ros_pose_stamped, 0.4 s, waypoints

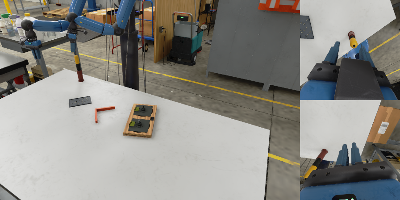R 587 -321 244, 0 -1 -100, 36 -93 1, 13. L 402 -145 279, 11 -13 -99, -75 -66 1, 59. Base. Camera 1397 1068 791, -73 -40 -55, -49 87 1
right_pose: {position: {x: 0.5869, y: -0.3213, z: 0.2439}, orientation: {x: 0.984, y: 0.181, z: -0.001, w: 0.004}}
right_gripper: {position: 0.0132}
left_pose: {position: {x: 0.4021, y: -0.1449, z: 0.2785}, orientation: {x: 0.909, y: -0.408, z: 0.076, w: 0.037}}
left_gripper: {position: 0.0589}
base: {forward: 0.0000, left: 0.0000, turn_left: 0.000}

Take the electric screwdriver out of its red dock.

right_pose: {position: {x: 0.5877, y: -0.3220, z: 0.2434}, orientation: {x: 0.983, y: 0.185, z: 0.001, w: -0.002}}
left_pose: {position: {x: 0.4004, y: -0.1459, z: 0.2705}, orientation: {x: 0.910, y: -0.407, z: 0.076, w: 0.036}}
left_gripper: {position: 0.0559}
base: {forward: 0.0000, left: -0.0003, turn_left: 0.000}
